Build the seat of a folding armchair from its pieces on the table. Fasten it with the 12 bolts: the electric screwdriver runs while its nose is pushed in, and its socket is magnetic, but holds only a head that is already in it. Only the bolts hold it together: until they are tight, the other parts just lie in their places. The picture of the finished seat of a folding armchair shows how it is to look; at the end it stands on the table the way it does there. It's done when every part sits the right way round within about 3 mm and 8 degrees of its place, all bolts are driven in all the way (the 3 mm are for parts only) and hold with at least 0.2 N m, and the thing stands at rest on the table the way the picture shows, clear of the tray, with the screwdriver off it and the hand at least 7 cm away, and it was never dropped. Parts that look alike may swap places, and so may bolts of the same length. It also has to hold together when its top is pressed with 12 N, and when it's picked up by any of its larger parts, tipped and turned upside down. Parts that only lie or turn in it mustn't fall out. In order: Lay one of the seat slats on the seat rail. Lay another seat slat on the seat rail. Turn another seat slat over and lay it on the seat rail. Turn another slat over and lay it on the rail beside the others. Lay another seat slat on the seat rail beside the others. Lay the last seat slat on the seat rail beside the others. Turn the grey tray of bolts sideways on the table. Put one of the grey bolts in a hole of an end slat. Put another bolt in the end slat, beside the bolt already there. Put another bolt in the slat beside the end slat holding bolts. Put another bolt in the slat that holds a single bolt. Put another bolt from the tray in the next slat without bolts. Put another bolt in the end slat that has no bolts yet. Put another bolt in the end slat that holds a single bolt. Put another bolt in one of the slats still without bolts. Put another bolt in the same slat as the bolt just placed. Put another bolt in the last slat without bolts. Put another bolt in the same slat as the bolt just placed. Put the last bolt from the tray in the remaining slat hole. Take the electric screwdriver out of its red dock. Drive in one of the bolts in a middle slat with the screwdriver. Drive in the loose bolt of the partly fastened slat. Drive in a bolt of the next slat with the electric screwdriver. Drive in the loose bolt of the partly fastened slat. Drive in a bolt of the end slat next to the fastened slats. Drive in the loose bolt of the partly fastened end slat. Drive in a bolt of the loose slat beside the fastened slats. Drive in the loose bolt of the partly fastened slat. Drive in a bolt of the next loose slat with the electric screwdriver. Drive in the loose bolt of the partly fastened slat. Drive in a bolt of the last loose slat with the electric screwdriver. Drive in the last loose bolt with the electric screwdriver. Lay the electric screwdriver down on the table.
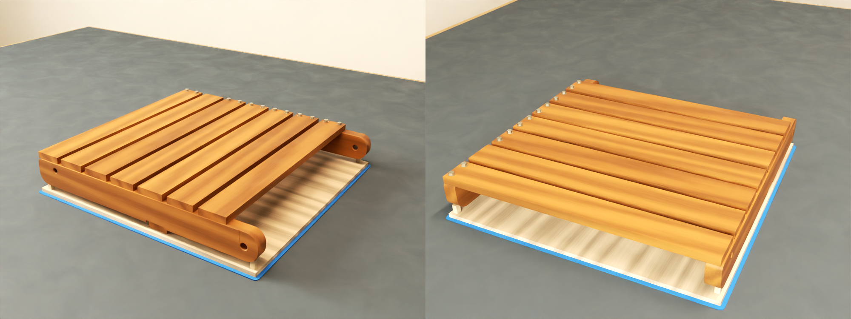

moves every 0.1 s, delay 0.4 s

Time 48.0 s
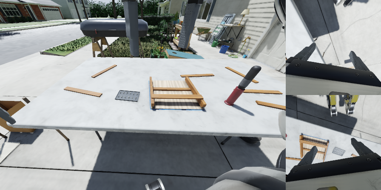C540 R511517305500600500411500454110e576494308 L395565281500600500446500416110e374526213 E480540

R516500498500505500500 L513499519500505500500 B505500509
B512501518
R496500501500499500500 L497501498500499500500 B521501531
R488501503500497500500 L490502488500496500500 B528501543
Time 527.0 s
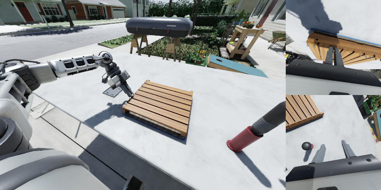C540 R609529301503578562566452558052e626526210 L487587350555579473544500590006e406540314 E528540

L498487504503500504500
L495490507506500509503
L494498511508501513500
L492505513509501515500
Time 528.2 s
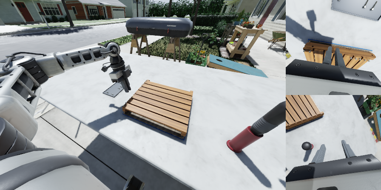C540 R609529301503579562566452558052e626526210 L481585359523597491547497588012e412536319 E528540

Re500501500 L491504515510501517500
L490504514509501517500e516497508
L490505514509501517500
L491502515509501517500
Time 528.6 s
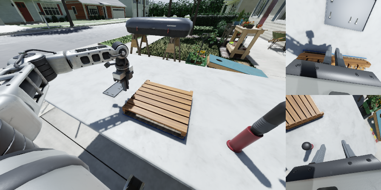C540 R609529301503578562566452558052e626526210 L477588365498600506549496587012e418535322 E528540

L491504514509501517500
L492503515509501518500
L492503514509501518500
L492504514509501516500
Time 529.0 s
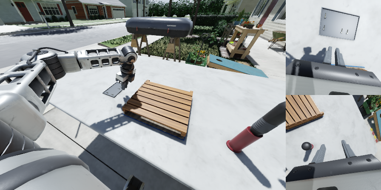C540 R609530301503578562566452558052e626526210 L473590371473594520551496586012e424535325 E528540

L491510511506500511500
L492515508504500507500
L495512504
L499505502
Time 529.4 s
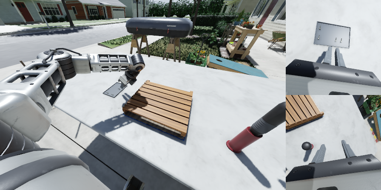C540 R609530301503579562566452558052e626526210 L469592378451581532553499585012e433535328 E528540

L500501500500500500500
hold
hold
hold
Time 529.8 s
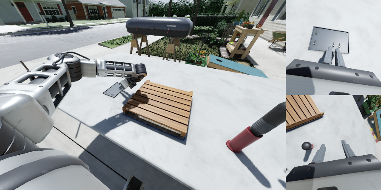C540 R609530301503579562566452558052e626526209 L466596381441572537553500585012e436538329 E528540

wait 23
L499500501
L493502504
L487504508500499500500
L486506508
L490506507
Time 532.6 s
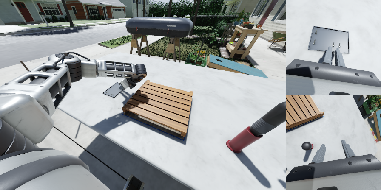C540 R609530301503578562566452558052e626526210 L466597381441572537553500585012e436538329 E528540

L494506504
L498505501
L500504500
L500503500
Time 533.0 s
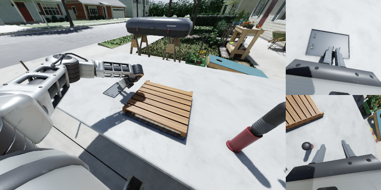C540 R609530301503578562566452558052e626526210 L461598384441572537553500585012e434539329 E528540

hold
L500502500500500500488
hold
hold
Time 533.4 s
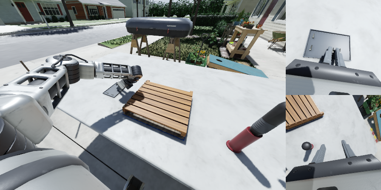C540 R609530301503578562566452558052e626527210 L460600385441572537553500585012e434540329 E528540

hold
hold
hold
hold
hold
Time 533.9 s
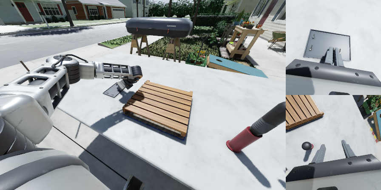C540 R609530301503578562566452558052e626527210 L460600385441572537552499585006e434540329 E528540

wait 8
L501494499499500499500
L501484498498500498500
L505481496497500494500
L508487492495499489500
L511493488492499485500
L512495486491499483500
L513496486491500483500
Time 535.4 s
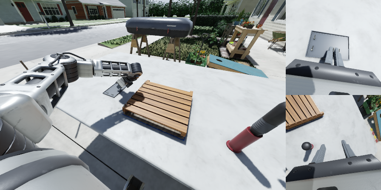C540 R609530301503579562566452558052e626526210 L461596384443574536553500585006e433538328 E528540

L513496486492499483500
L513496486491499483500
L513495486491499483500
L513495486491499484500
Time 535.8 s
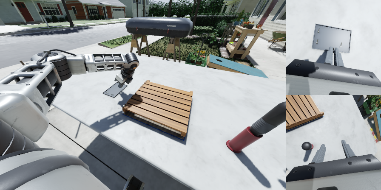C540 R609530301503578562566452558052e626526210 L466593379460588526551498586006e428536327 E528540

L513495486491499484500
L514494485490500483500
L513493485490499483500
L513493486491499483500
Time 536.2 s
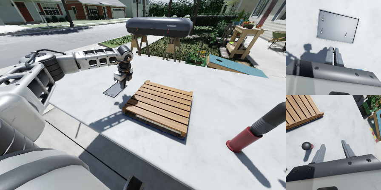C540 R609530301503578562566452558052e626526210 L471591373483598514549496587006e422536324 E528540

L513493486491499484500
L514492485490499484500
L513491486490499484500
L513492486490499483500e491500494
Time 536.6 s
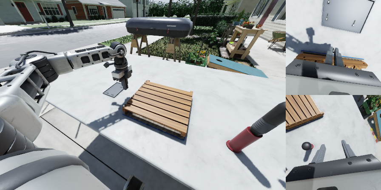C540 R609530301503578562566452558052e626526210 L477588367508600500547496588006e417537322 E528540

L513492485490500483500
L512492486490500484500
L511493487491499485500
L509501490493499489500
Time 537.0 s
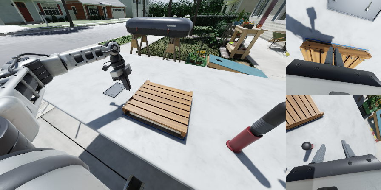C540 R609530301503578562566452558052e626527210 L483585361531594487545498589006e413538319 E528540

L505511494496500493500
L503513497498500496500
hold
hold
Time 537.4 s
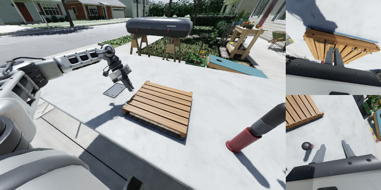C540 R609531301503579562566452558052e626527209 L488582355552582475544499590006e410540317 E528540

hold
hold
hold
hold
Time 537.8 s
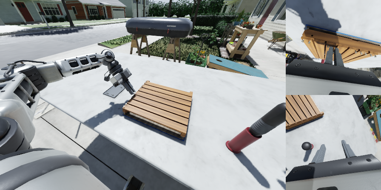C540 R609531301503578562566452558052e626527209 L489586354556579473544500590006e409542316 E528540

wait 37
L500501500
L499502501
L499503500
L500503500
hold
L500501500
L500501500
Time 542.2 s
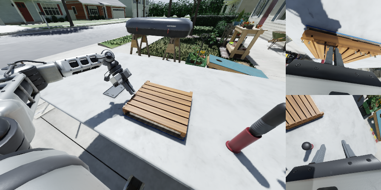C540 R609531301503578562566452558052e626527209 L489587354556579473544500590006e409542316 E528540

L500502500
L500502500
L500502500
L500502500
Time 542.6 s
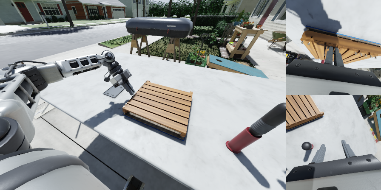C540 R609531301503578562566452558052e626527209 L489587354556579473544500590006e409542316 E528540

L500503500
hold
hold
hold
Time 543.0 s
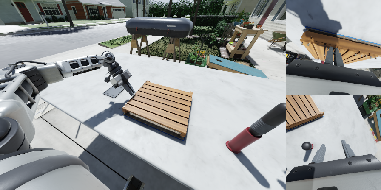C540 R609531301503578562566452558052e626527209 L489588354556579473544500590006e409542316 E528540

hold
hold
hold
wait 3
L500500500500500500515
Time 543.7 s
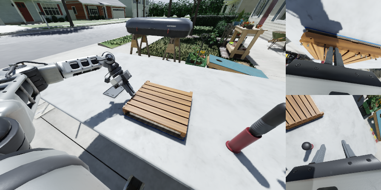C540 R609531301503578562566452558052e626527209 L489589354556579473544500590006e409542316 E528540

L500500500500500500503
L500497500
L500491500
L499487502501500502500
L497488505504500506500
L495493509506501510503
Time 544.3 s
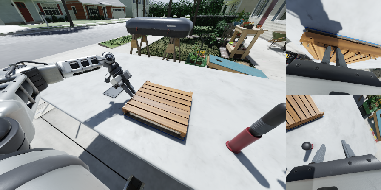C540 R609531301503578562566452558052e626527209 L489589354556579473544500590008e409542316 E528540

L493500512508501513500
L492506514510501516500
L492507515511501517500
L491506515511501516500
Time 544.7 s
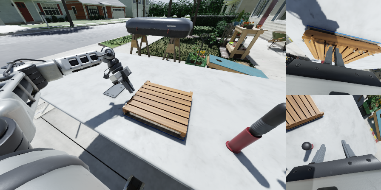C540 R609531301503578562566452558052e626527209 L488584355551583476544499590009e409541317 E528540

L491507515511501516500
L491507515510501517500
L492506516510501517500
L491505516510501517500
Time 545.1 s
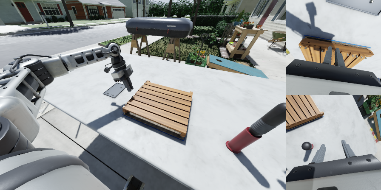C540 R609531301503579562566452558052e626527209 L484586361530595488546497589012e414539320 E528540

L490505515510502517500
L490505515510502517500
L491504515510501517500e515494507
L491503515510501517500
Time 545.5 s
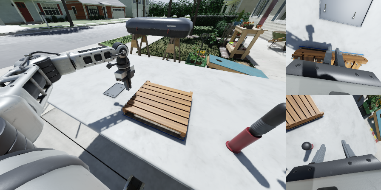C540 R609531301503578562566452558052e626527209 L480589368506600502549495587012e419537323 E528540

L491503515510501517500
L491504514509501517500
L492504514509501517500
L492503514509501518500
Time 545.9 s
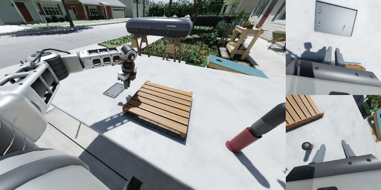C540 R609531301503579562566452558052e626527209 L476591374481597517552495585012e425536326 E528540

L491502514509501518500
L492505513508501515500
L492513511505501510500
L494516507503500506500
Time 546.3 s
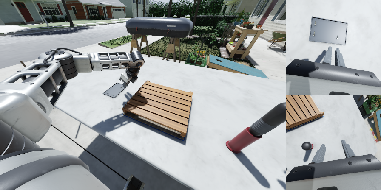C540 R609531301503578562566452558052e626527209 L473592381458586530554497584012e432535328 E528540

L497510503
hold
hold
hold
